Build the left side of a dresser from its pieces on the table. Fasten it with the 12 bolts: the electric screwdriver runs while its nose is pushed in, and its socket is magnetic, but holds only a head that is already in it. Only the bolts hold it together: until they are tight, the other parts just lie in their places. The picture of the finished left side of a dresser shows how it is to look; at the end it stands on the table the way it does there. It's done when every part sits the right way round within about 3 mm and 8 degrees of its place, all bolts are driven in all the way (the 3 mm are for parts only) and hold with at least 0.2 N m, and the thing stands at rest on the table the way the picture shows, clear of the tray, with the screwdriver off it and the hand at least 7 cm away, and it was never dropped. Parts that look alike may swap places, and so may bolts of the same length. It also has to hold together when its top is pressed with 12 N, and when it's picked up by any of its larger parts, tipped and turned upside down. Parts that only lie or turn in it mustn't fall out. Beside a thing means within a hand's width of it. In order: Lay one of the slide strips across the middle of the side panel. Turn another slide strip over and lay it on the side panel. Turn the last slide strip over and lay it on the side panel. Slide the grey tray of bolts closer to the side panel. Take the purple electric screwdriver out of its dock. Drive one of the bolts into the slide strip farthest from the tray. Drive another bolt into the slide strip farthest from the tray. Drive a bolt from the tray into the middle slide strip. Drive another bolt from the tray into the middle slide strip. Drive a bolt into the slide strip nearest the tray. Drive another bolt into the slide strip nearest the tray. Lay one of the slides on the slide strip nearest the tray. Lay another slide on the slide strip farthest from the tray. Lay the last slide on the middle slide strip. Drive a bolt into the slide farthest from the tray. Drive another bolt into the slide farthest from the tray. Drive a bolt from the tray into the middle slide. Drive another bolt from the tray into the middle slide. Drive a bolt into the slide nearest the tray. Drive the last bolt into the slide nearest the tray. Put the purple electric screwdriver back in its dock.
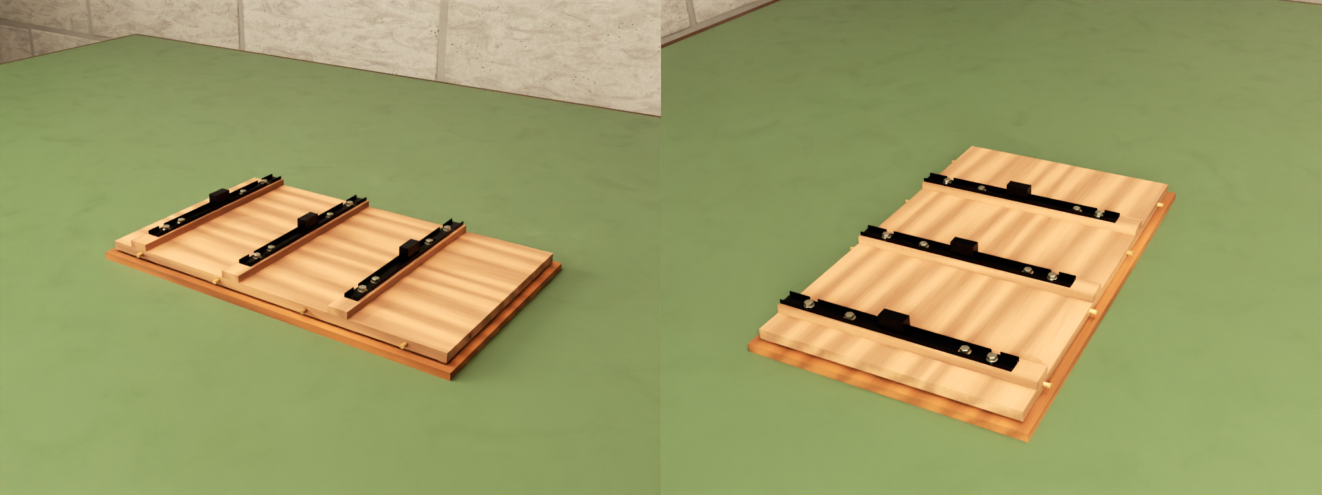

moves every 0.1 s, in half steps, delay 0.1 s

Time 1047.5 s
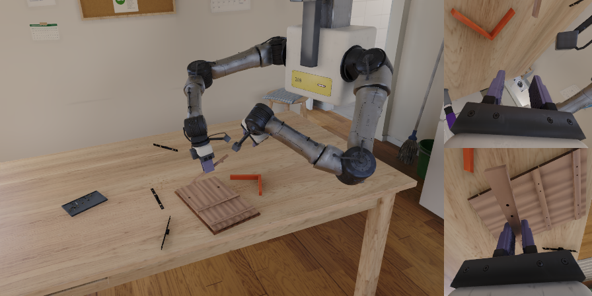C526 R474669540517599498538492408015e469593617 L522639543497574567447442562046e593634481

R484534505503480522500 L523518457468520508500
R486542505502484517500 L525518451468520508500
R490546503503490510500 L528518448467520507500
R497544500e508518486 L529518447467520507500
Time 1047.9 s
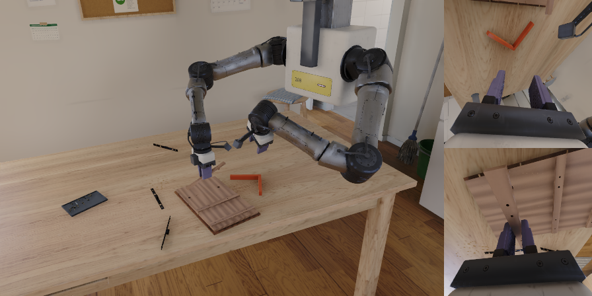C526 R471677541502600502551501414015e470596614 L527643533500588548461456581046e596629476

R500536500 L528516441467520507500
R499522502499500502500 L530514435466520504500
R500512500 L534512427468520503500
L537510423468520503500e540460468
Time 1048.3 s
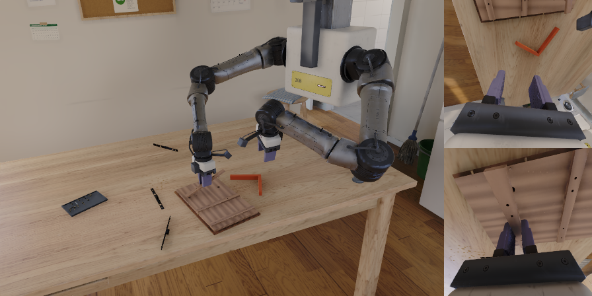C526 R471683541501600502552501415015e471599613 L533647518502597524476477594046e602623469

L538508425469518501500e541446464
R500500500 L535506436472518501500
L525506451477514500500
L518504471486508499500
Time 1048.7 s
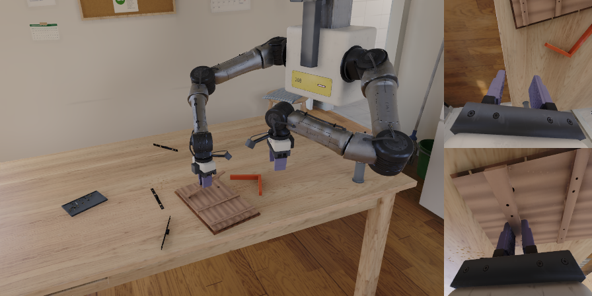C526 R471684540501600502552501415015e471599613 L541648503502600502489498599046e611615464

L509502485493504499500
L503502492497502500500
hold
L500500500
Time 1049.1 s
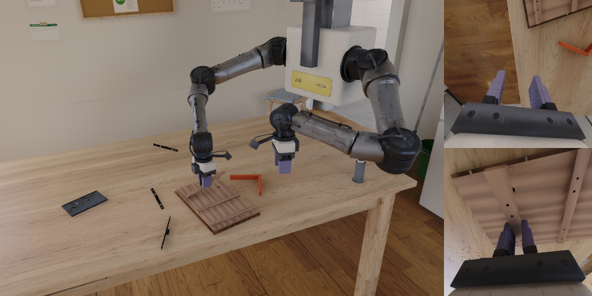C526 R471684540501600502552501415015e472599613 L542649499502600497492503600046e612614463

hold
hold
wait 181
R499498502
R498496503
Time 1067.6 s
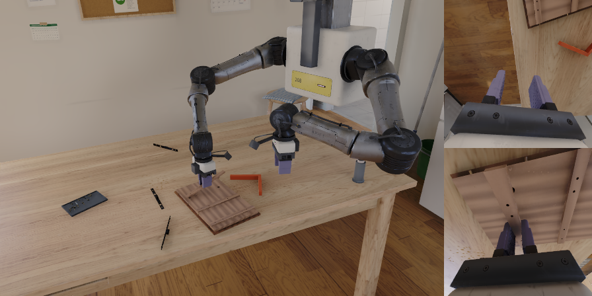C526 R471684541501600502552501415015e471599613 L542649499503600497492503600046e612614463

R496494505
R494494508
R493494512
R492496514
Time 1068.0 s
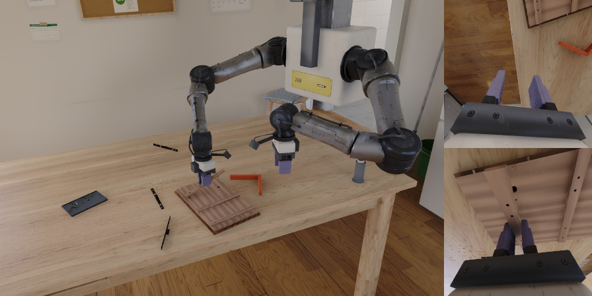C526 R470683542501600502552501415015e471598615 L542649499502600497492503600046e612614463

R493500512
R494502511
R497502508
hold
